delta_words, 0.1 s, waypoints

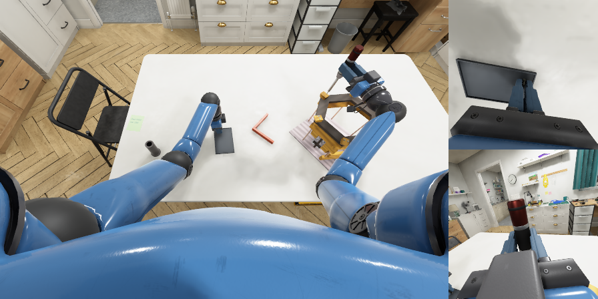R 458 471 571, -35 -2 94, 94 0 35, 30. L -26 804 502, 14 99 0, -9 1 100, 8. Base. Head 0 64. Camera 826, 0 90 44, 100 0 0

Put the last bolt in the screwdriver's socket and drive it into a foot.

R up 2 tipaway 0 close 30 L right 3 away 1 ccw 1 open 1 B500500500 E501500
